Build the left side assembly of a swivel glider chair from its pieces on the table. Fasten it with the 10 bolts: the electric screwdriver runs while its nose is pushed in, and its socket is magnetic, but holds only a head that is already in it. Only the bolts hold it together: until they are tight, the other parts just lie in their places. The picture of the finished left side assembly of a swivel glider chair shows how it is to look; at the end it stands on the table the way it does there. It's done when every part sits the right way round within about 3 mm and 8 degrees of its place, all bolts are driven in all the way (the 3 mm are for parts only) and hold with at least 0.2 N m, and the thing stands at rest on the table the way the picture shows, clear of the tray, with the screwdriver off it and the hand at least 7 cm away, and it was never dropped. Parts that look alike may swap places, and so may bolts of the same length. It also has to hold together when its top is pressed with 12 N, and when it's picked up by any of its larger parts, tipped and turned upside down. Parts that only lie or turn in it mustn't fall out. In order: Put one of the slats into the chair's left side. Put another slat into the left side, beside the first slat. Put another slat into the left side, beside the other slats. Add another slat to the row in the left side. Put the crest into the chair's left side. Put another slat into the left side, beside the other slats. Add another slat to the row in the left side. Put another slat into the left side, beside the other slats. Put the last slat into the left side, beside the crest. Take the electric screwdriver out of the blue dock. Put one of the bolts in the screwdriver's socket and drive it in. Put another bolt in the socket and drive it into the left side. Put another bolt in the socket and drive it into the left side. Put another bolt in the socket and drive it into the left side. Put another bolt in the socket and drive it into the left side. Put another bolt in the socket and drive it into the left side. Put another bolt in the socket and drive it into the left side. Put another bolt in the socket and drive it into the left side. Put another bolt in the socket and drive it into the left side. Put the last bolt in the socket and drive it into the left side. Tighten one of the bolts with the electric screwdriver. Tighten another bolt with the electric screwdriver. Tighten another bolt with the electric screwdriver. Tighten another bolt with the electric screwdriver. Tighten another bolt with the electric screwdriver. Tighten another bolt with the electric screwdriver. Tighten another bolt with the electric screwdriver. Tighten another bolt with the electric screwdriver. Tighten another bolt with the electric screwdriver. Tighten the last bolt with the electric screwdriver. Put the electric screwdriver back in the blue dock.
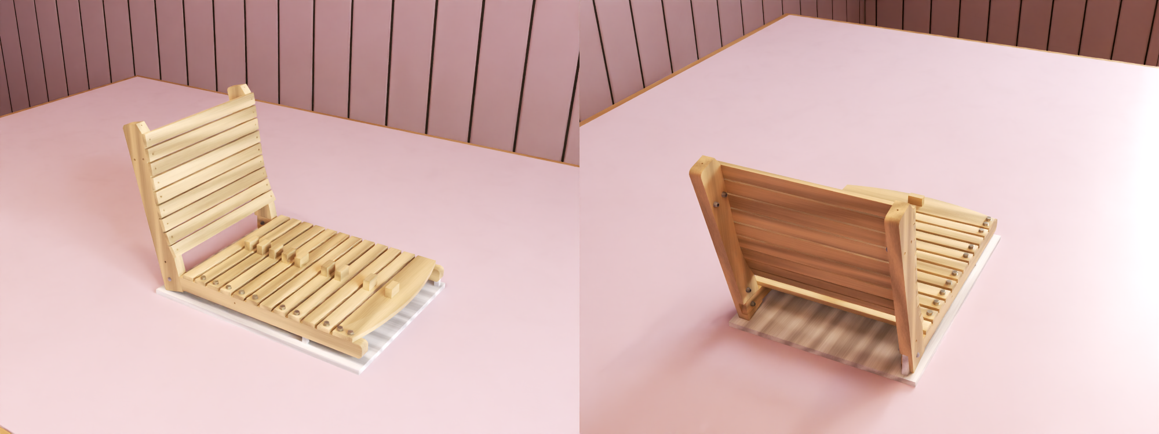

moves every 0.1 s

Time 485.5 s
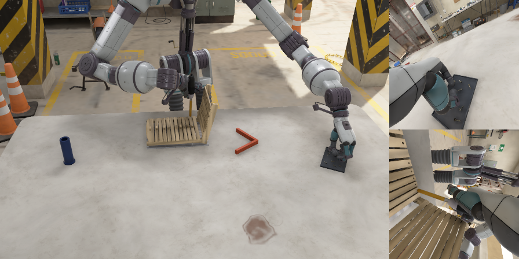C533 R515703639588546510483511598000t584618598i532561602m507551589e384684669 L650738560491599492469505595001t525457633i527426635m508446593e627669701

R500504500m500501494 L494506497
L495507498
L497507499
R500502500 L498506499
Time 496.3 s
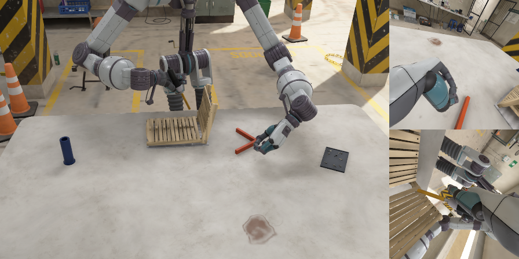C533 R500685636600502507493531595000t584618598i531560602m507550588e373679686 L565728568428565525518483597000t525450633i528434635m509446584e606681691

R508487454495501495500 L453500502504507514500
R508489454494501495500 L453497502503507513500
R508491454494501496500 L455496503502507512500
R509493454495502496500 L456496503502506511500
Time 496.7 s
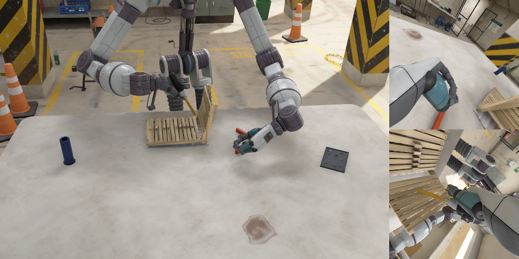C533 R503679613600494506496539592000t584618598i531560602m507550588e382683671 L542726569420547537533484593000t525450633i528434635m509446584e595684685

R510495455495502496500 L459496503502505509500
R510497457495502497500e523506473 L463495504502504508500
R510499461496502498500 L468496505502503506500
R511502467498501499500 L472496505501502504500
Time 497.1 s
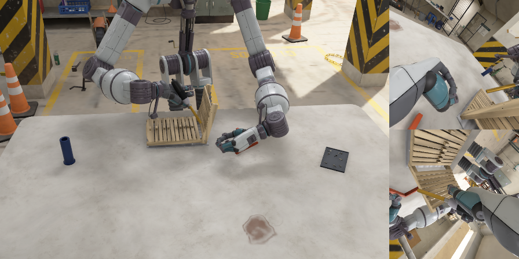C533 R508678594599489505500545589000t584618598i531560602m507550588e391685658 L525724571417536543541486590000t525450633i528434635m509446584e586686682

R511506476499501500500 L479495504
R509510486 L484493504
R506510495 L490493504
L495495503
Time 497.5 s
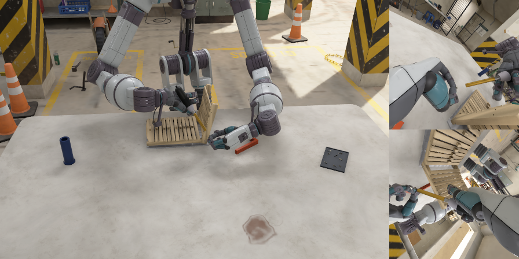C533 R511681587599488505501546589000t584618598i531560602m507550588e397686653 L518722573417535544542486590000t525450633i528434635m509446584e583688684

L497497502500500501500e503499500
L498498501
L499499500
hold
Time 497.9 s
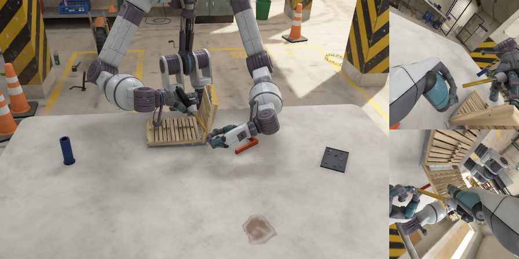C533 R512681587599488505501546589000t584618598i531560602m507550588e397686653 L517720573417534544542486590000t525450633i528434635m509446584e584688684

hold
hold
hold
hold
hold
R500500500
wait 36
L499498500500500499500
L498496501500500498500
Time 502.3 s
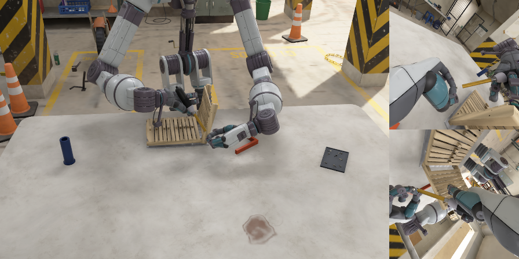C533 R512681587599488505501546589000t584618598i531560602m507550588e397686653 L517720573417534544542486590000t525450633i528434635m509446584e584688684

L497494501499500498500
L497495501499500498500
L497496502
L497497502
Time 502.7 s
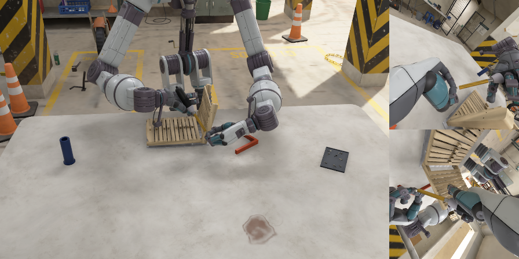C533 R511681587599488505501546589000t584618598i531560602m507550588e397686653 L516718574418537544542486590000t525450633i528434635m509446584e585688685

L498498502
L499497501
L499497501
L499497502
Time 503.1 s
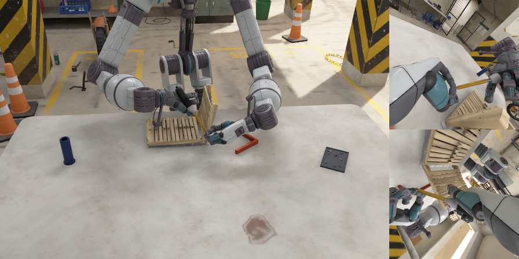C533 R511681587599488505501546589000t584618598i531560602m507550588e397686653 L515717574418537544541486590000t525450633i528434635m509446584e585688686

L498498501
L497499499
L497499499
L498499501
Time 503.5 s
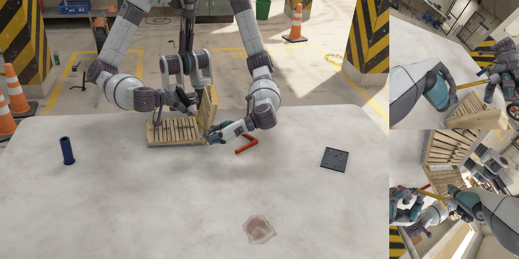C533 R511681587599489505501546589000t584618598i531560601m507550588e396686653 L514717574418537544542486590000t524450633i528434635m509446584e585688686

L499500502
L499500502
L499500501499500498500
L499500501498500497500
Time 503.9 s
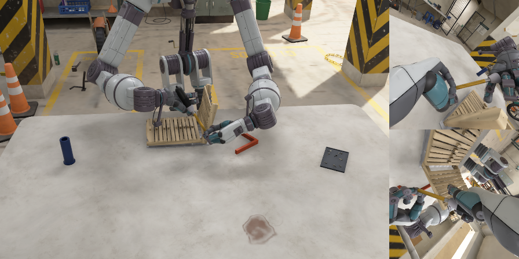C533 R511681587599489504501546589000t584618598i531560601m507550588e396686653 L514717575418538544541486590000t524450633i528434635m509446584e585689686

L499498500497500494500
L499497500495500490500
L500494500493500487500
L499494501493500487500t502497498
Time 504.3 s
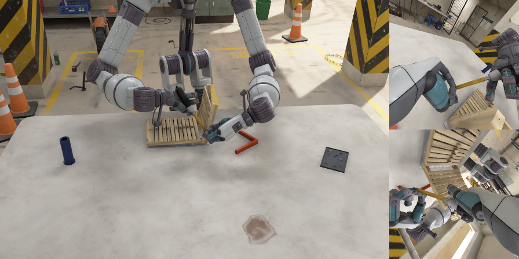C533 R511681587599489504501546589000t584618598i531560601m507550588e396686653 L514717575424551541540487591000t524450633i528434635m509446584e589688687

L499494500494500490500t502496498i500503499m500499499
L498495500496500494500i500504498m500499498
R501501500 L498495500t502495497m500499497
L498495501i501505498m500499497
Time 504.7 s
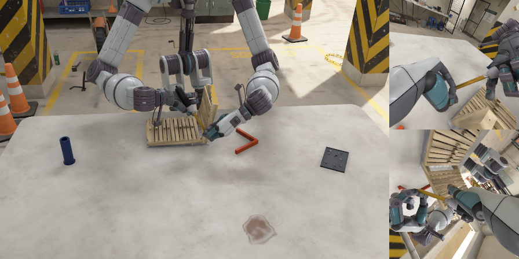C533 R511681587599489504501546589000t584618598i531560601m507550588e396686653 L514716575430561537538488592000t524450633i528434636m509445582e592687688

L498496500m500500497
L497497500m500500498
hold
L499497501t501499500m500500501
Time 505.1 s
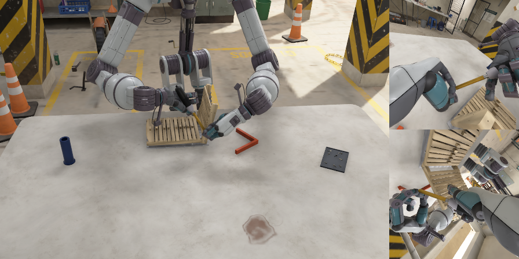C533 R511681587599490504501546589000t584618598i531560601m507550588e396685653 L514715575430561537538488592000t524448631i527433637m509444579e592687688

Lm500501503
hold
Lm500500503
hold
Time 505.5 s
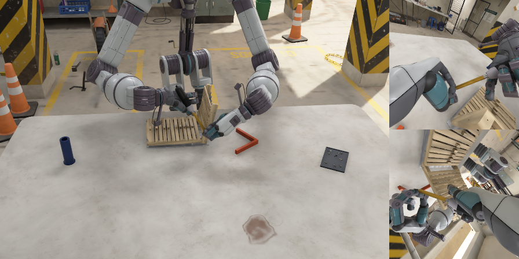C533 R511681587599490504501546589000t584618598i531560601m507550588e396685653 L514715575430561537538488592000t524448632i527433637m509445582e592687688

hold
L499498500
L500500499m500500499
L501502498t501501501i501503498
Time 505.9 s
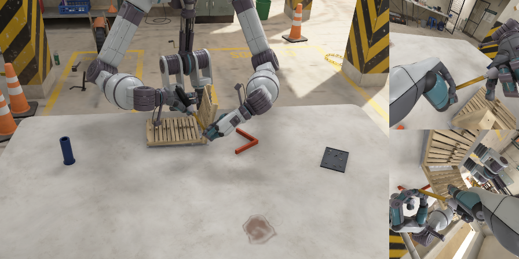C533 R511681587599490504501546589000t584618598i531560601m507550588e396685653 L514716575430561537538488592000t524448632i527434637m509445583e592687688

L502503498i500502498m500501502
L503504499500500499500t501501501i500501499m500501504
L505507498m500500505
L507509498m500500504
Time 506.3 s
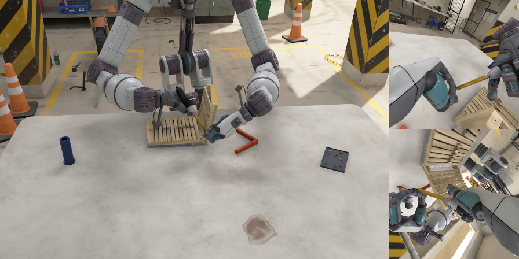C533 R512682587599489505501546589000t584618598i531560601m507550588e396686653 L515718574430561537538488592000t524449633i528434636m509446587e591686687

Lm500500503
L501502499m500500502
L500500499
hold
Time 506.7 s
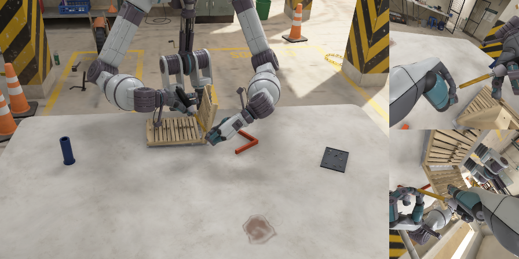C533 R512682587599488505501546589000t584618598i531560601m507550588e397686653 L517719573430561537538488592000t524449633i528434636m509446590e591686687

hold
hold
L502502500t500502500i500499499m500500501
L504503499m500500503
L506504497t500505501i499494500
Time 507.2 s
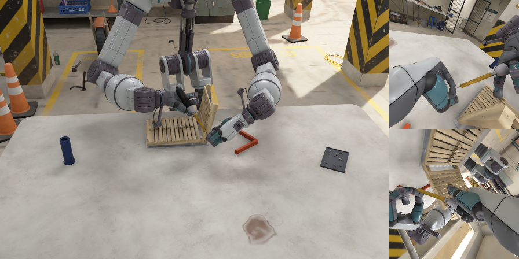C533 R512682587599488505501546589000t584618598i531560601m507550588e397686653 L517720573430561537538488592000t524451633i528434635m509446591e591686687

R500499500 L507503496t500507500i499492500
L505501497
hold
hold
hold
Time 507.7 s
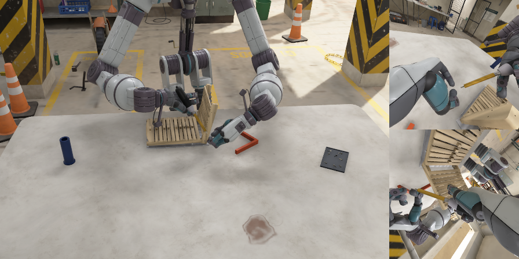C533 R512681587599488505501546589000t584618598i531560601m507550588e397686653 L519721572430561537538488592001t524458633i527426635m509446593e592686686

hold
hold
hold
hold
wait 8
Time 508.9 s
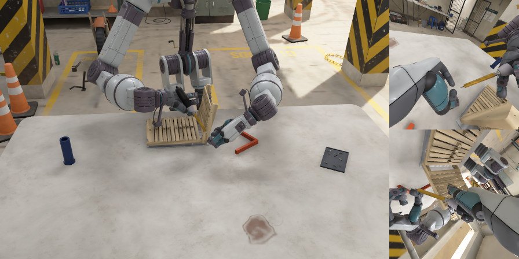C533 R512681587599488505501546589000t584618598i531560601m507550588e397686653 L519721572430561537538488592001t524458633i527426635m509446593e592686686

hold
hold
hold
hold
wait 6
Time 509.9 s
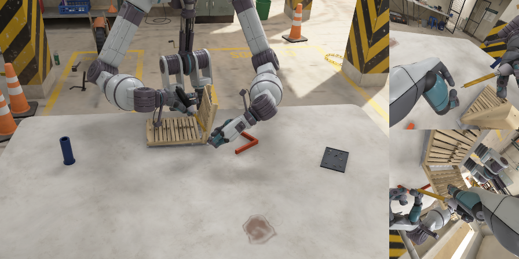C533 R512681587599488505501546589000t584618598i531560601m507550588e397686653 L519721572430561537538488592001t524458633i527426635m509446593e592686686

hold
hold
hold
hold
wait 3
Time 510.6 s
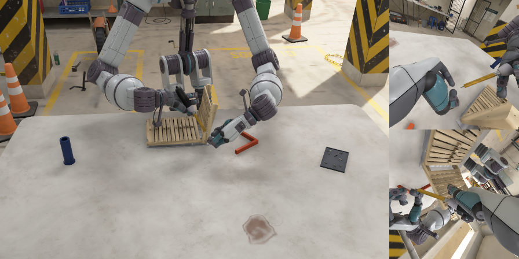C533 R512681587599488505501546589000t584618598i531560601m507550588e397686653 L519721572430561537538488592001t524458633i527426635m509446593e592686686

hold
hold
hold
hold
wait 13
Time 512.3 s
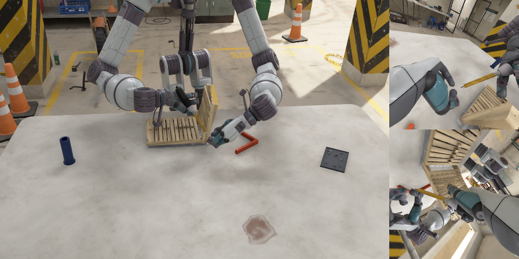C533 R512681587599488505501546589000t584618598i531560601m507550588e397686653 L519721572430561537538488592001t524458633i527426635m509446593e592686686

hold
hold
hold
hold
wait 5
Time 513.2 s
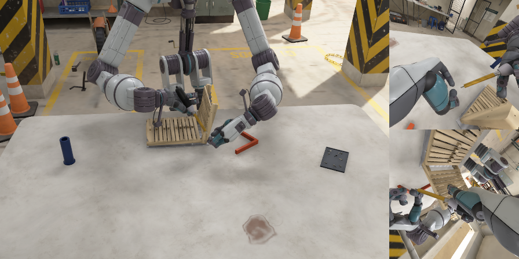C533 R512681587599488505501546589000t584618598i531560601m507550588e397686653 L519721572430561537538488592001t524458633i527426635m509446593e592686686

R499497501 L502500499
R496495502 L504500497
R494491508500499502500 L512500496499498500500
R492488515501498504500 L522500496499496499500
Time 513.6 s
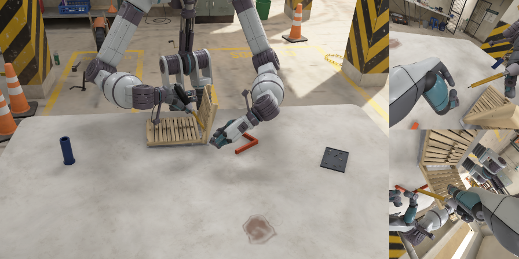C533 R510679588599489505500546589000t584618598i531560601m507550588e395685654 L522721571430562536537488592001t524458633i527426635m509446593e592685686

R493490527503497508500 L533500497499491497500
R496496539504495512500e481490507 L540499499498486496500
R499502544505494515500 L543500501497483495500
R502504542506493516500 L542500502497483494500
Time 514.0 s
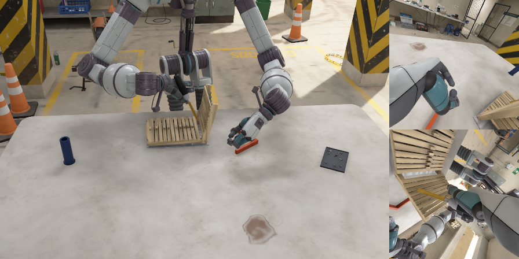C533 R508678606599507511487538591000t584618598i531560601m507550588e387681657 L540721569428567519515489598001t524458633i527426635m509446593e600686695

R503506540506493517500 L538501502498483494500
R503507539506492517500 L535501500498482494500
R502509540506492517500 L532502501499482494500
R501512543506492517500e498496494 L531502503499482494500
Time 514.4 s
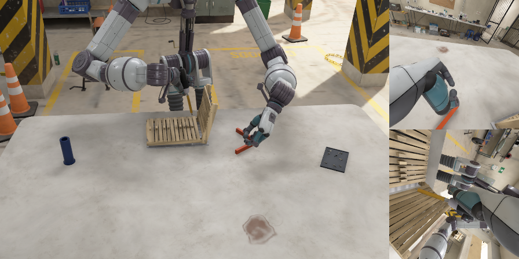C533 R509682621594527521472526592000t584618598i531560601m507550588e382676653 L554721569432573501492491599001t524458633i527426635m509446593e607688707

R502516543506493515500 L530502503499482494500
R503519541505494513500 L529503503500482493500
R501521532503496510500 L528502501501483493500
R498520523502497506500 L528501501501483493500
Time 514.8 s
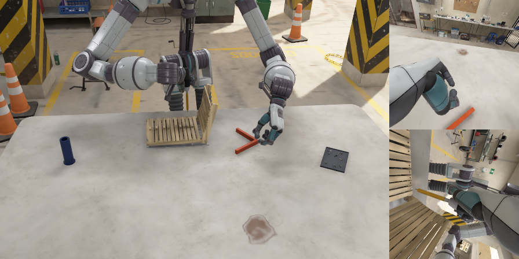C533 R510692640585542531461513591000t584617598i531560601m507550588e382676654 L569722569442580482462493592001t524458633i527426635m509446593e607691716

R497519514501498503500 L527501500501482493500
R498517507500499502500 L526502501502482493500
R499512502 L527502501502482494500
R500507500 L527502501503482494500
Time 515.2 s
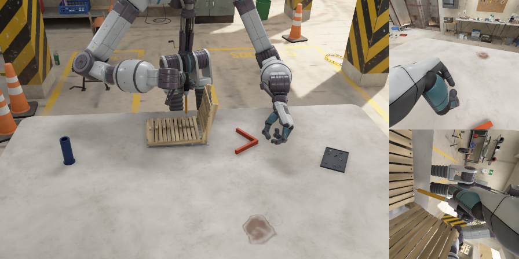C533 R509698643584543532459512591000t584617598i531560601m507550588e382677657 L580723569454584472441495581001t524458633i527426635m509446593e602694720

L527502500504482494500
R500502499 L525501499504482494500e487506493
L525501499504482494500
L525502499504482494500
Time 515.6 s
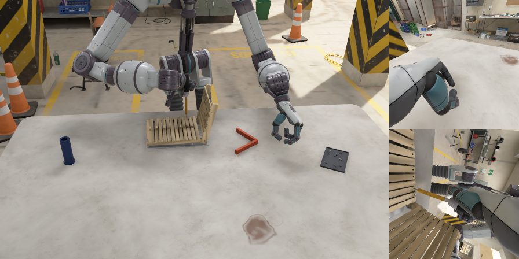C533 R509700643584543533459511591000t584617598i531560601m507550588e382678657 L594724569471589465420497560001t524458633i527426635m509446593e596697718

L526500498505482494500
L527502499506482495500
L526503500506482495500
L526504500506482495500
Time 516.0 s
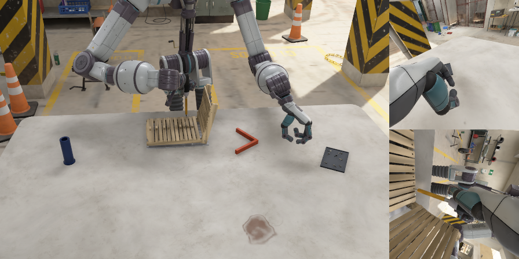C533 R509700643584543533459511591000t584617598i531560601m507550588e382677657 L607725569486593466407499536001t524458633i527426635m509446593e591698712

L527503499506482496500e497493477
L528504498506482496500e511486476
L530502497507482497500e512485474
L532501498507482498500
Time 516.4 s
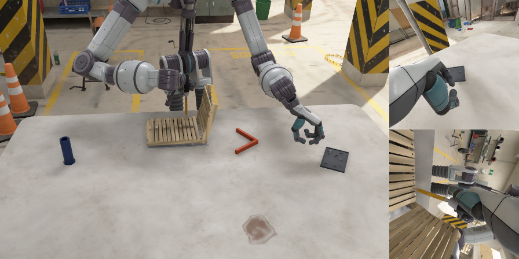C533 R509700643584543532459511591000t584617598i531560601m507550588e382677657 L619726568497596471401501514001t524458633i527426635m509446593e593693702

L531501498507482498500e509484471
L532502498507482498500e515479471
L535504499507483498500
L535506499507483500500
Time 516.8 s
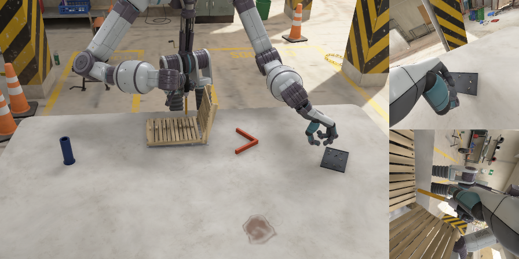C533 R509700643584543532459511591000t584617598i531560601m507550588e382677657 L635728568506598482401503484001t524458633i527426635m509446593e596686690

L537507498507483500500
R500499500 L538507497506484500500
L533511498505488500500
L526514499503493500500
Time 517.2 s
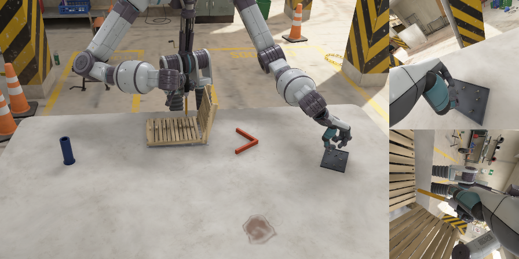C533 R509700643584543532459511591000t584617598i531560601m507550588e382677657 L651732567508599491407505464001t524458633i527426635m509446593e596677677

L515515500
L506513500
L500509500500500499500
hold
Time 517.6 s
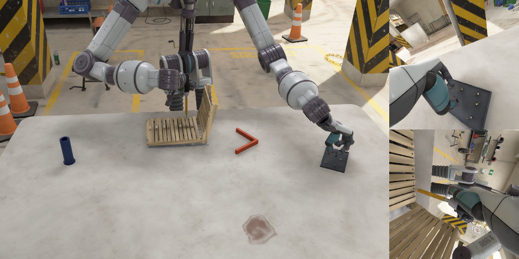C533 R509699643584543532459511591000t584617598i531560601m507550588e382678657 L654737567509599492407505463001t524458633i527426635m509446593e596675674

hold
hold
L500501501
hold
hold
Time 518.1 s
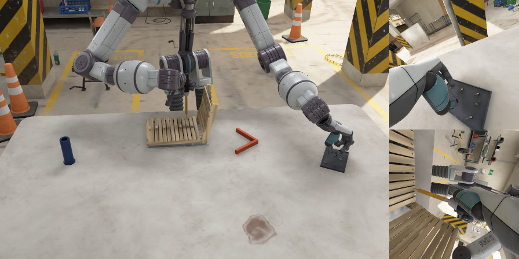C533 R509699643584543533459511591000t584617598i531560601m507550588e382678657 L654737568509599492407506463001t524458633i527426635m509446593e596675674

hold
hold
hold
hold
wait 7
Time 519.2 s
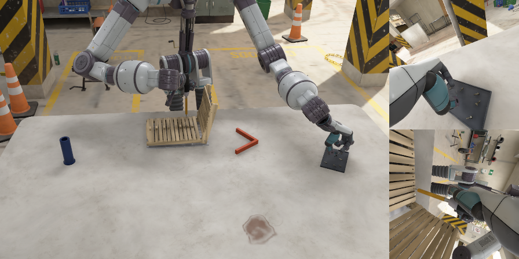C533 R509699643584543532459511591000t584617598i531560601m507550588e382678657 L653737568509599492407506463001t524458633i527426635m509446593e596675674

hold
hold
hold
hold
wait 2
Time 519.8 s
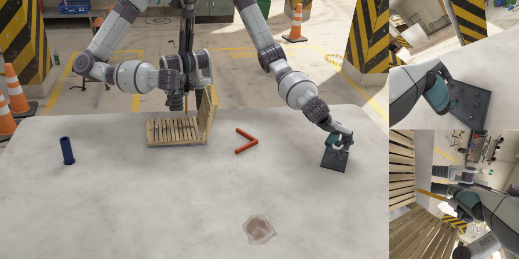C533 R509699643584543532459511591000t584617598i531560601m507550588e382678657 L653737568509599492407506463001t524458633i527426635m509446593e596675674

hold
hold
hold
hold
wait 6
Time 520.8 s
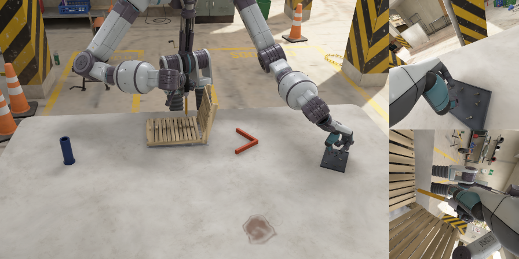C533 R509699643584543532459511591000t584617598i531559601m507550588e382678657 L653737568509599492407506463001t524458633i527426635m509446593e596675674

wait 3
R500500500
R500502501
R500503501
R500502500
